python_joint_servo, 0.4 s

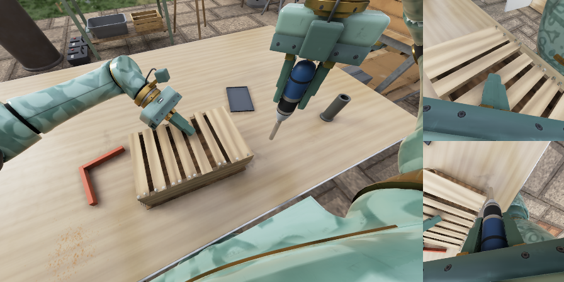R joints 109 61 -56 132 -112 147 74, 336 -245 264, -13 8 -99, -78 -63 5, 32. L joints 97 10 -92 69 -70 94 -117, 461 -79 105, -63 -52 -58, -64 77 0, 0. Torso joints 193. Base. Head -24 57. Camera 198 -29 451, 50 -22 -84, -41 -91 0
right.servo_j([1.895, 1.072, -0.971, 2.312, -1.953, 2.559, 1.287])
right.gripper.move(0.032)
left.servo_j([1.684, 0.166, -1.603, 1.207, -1.219, 1.633, -2.045])
left.gripper.move(0.000)
torso.move(0.193)
base.move(0.000, 0.000, 0.000)
head.move(-0.419, 0.993)

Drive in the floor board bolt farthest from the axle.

right.servo_j([1.861, 0.927, -0.942, 2.318, -1.878, 2.484, 1.213])
right.gripper.move(0.022)
left.servo_j([1.670, 0.165, -1.609, 1.201, -1.224, 1.626, -2.053])
head.move(-0.417, 0.993)
